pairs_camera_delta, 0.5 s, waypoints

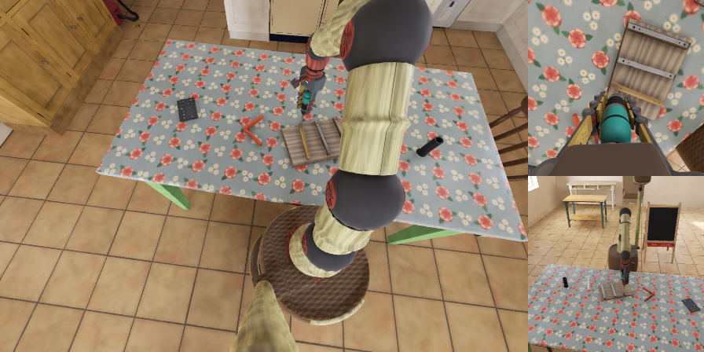R 181 -303 897, 1 39 92, 54 77 -33, 34. Base. Camera 1632, 0 -40 -92

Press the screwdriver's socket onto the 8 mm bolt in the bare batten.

position x=+0 y=+0 z=-1 grip=-34 | base forward=+0 left=+0 turn_left=+0.0
